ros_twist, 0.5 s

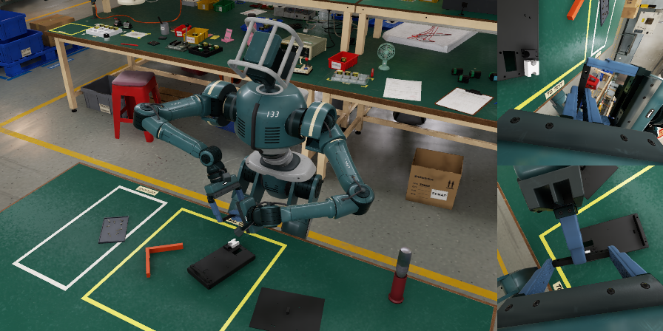R 398 47 159, 17 47 -86, 94 -34 0, 98. L 402 59 155, -30 -82 -49, -17 -46 87, 10. Base. Camera 1550 766 1202, -74 -42 -53, -49 87 -1

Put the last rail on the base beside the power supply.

right_twist: {linear: {x: 0.000, y: 0.000, z: 0.000}, angular: {x: 0.00, y: 0.00, z: 0.00}}
right_gripper: {position: 0.110}
left_twist: {linear: {x: 0.000, y: 0.000, z: 0.000}, angular: {x: 0.00, y: 0.00, z: 0.00}}
left_gripper: {position: 0.000}
cmd_vel: {linear: {x: 0.000, y: 0.000}, angular: {z: 0.000}}
